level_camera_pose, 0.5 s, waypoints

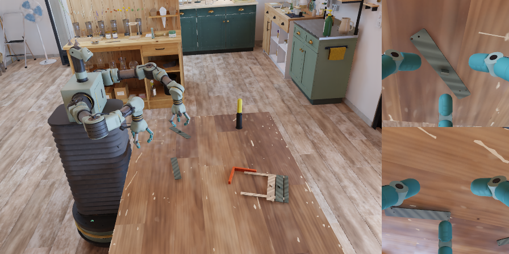R -332 937 1445, -1 100 0, 23 0 97, 64, tips 0 -40 142, 35 20 142, -35 20 141. L -131 1002 1752, 0 100 1, -78 0 -63, 60, tips 0 38 140, 33 -19 139, -33 -19 139. Base. Camera 1112, -3 51 86, 100 6 0
R417734611499600500523500597064t500500500i500500500m500500500 L467751688500600501422500437060t500500500i500500500m500500500 B500500500

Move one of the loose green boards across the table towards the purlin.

L467753691500600501438501422047t500494497i492505497m509504497
